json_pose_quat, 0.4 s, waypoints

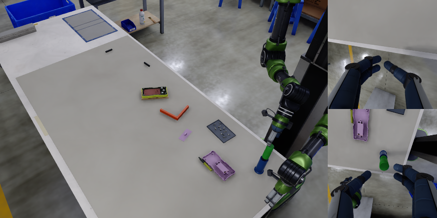R 392 113 1033, 0 0 -100, -96 -29 0, 49, tips 0 -34 145, 12 33 146, -12 33 147. L 532 285 871, 35 2 -94, -94 -2 -35, 6, tips 0 12 145, 12 -11 147, -12 -11 147. Base. Camera 1204 440 1995, -39 -57 -73, -82 57 0
{"right": {"position": [0.392, 0.113, 1.033], "rotation": [0.002, -0.804, 0.595, 0.001], "gripper": 0.049, "thumb": [0.000, -0.034, 0.145], "index": [0.012, 0.033, 0.146], "middle": [-0.012, 0.033, 0.147]}, "left": {"position": [0.532, 0.285, 0.871], "rotation": [0.130, -0.703, 0.688, -0.119], "gripper": 0.006, "thumb": [0.000, 0.012, 0.145], "index": [0.012, -0.011, 0.147], "middle": [-0.012, -0.011, 0.147]}, "base": [0.000, 0.000, 0.000]}

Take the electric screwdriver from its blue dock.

{"right": {"position": [0.390, 0.115, 1.023], "gripper": 0.048, "thumb": [0.000, -0.034, 0.146], "index": [0.012, 0.032, 0.146], "middle": [-0.012, 0.032, 0.147]}}
